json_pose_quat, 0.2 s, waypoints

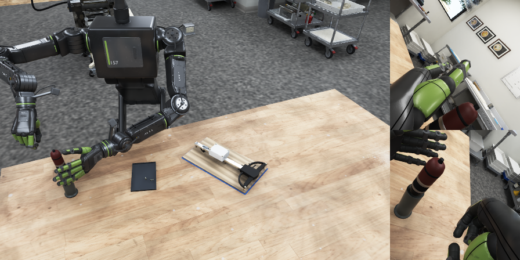R 543 -261 171, 0 0 -100, 100 7 0, 1, tips 17 35 106, 18 59 108, 6 43 74, -10 41 65, -21 39 59. L 624 -152 186, 9 -99 9, -99 -9 -5, 35, tips 69 -88 87, 33 -134 107, 6 -142 114, -21 -134 108, -46 -114 93. Base. Camera 1395 276 907, -78 3 -62, 3 100 1
{"right": {"position": [0.543, -0.261, 0.171], "rotation": [0.001, -0.681, -0.732, 0.000], "gripper": 0.001, "thumb": [0.017, 0.035, 0.106], "index": [0.018, 0.059, 0.108], "middle": [0.006, 0.043, 0.074], "ring": [-0.010, 0.041, 0.065], "little": [-0.021, 0.039, 0.059]}, "left": {"position": [0.624, -0.152, 0.186], "rotation": [0.486, 0.486, -0.467, 0.556], "gripper": 0.035, "thumb": [0.069, -0.088, 0.087], "index": [0.033, -0.134, 0.107], "middle": [0.006, -0.142, 0.114], "ring": [-0.021, -0.134, 0.108], "little": [-0.046, -0.114, 0.093]}, "base": [0.000, 0.000, 0.000]}

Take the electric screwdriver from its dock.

{"right": {"rotation": [-0.001, -0.681, -0.732, -0.004], "thumb": [0.018, 0.036, 0.106], "index": [0.018, 0.058, 0.108]}, "left": {"position": [0.611, -0.180, 0.188], "rotation": [0.484, 0.482, -0.470, 0.559], "index": [0.033, -0.137, 0.104], "middle": [0.006, -0.145, 0.110], "ring": [-0.021, -0.134, 0.107], "little": [-0.047, -0.116, 0.091]}}
